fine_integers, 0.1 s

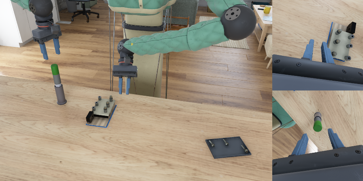R 557 -268 266, 0 0 -100, 94 -34 0, 56. L 530 52 98, 63 10 -77, 13 -99 -2, 22. Base. Camera 1413 334 721, -81 -20 -55, -24 97 0
55701,-26764,26554,-25703,-17999,-5,5574,53047,5188,9810,-28859,-1838,-10460,2162,0,0,0

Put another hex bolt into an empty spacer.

55686,-26737,26557,-25715,-18007,10,5574,54737,10427,10218,-29525,-2248,-8411,2162,-6,0,-3
